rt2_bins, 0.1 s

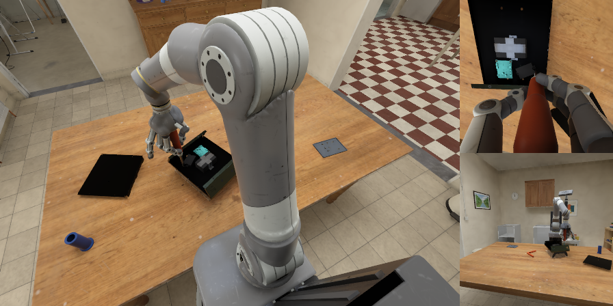R 536 112 211, 0 0 -100, -39 92 0, 18, tips 0 -22 175, 30 7 178, 0 19 177, -30 94 176. Base. Camera 9 125 774, 56 -26 -79, -42 -91 0

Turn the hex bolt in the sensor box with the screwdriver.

0 128 129 128 127 128 152 249 128 128 128 128 128 128 128 128 128 128 128 128 128 128 128
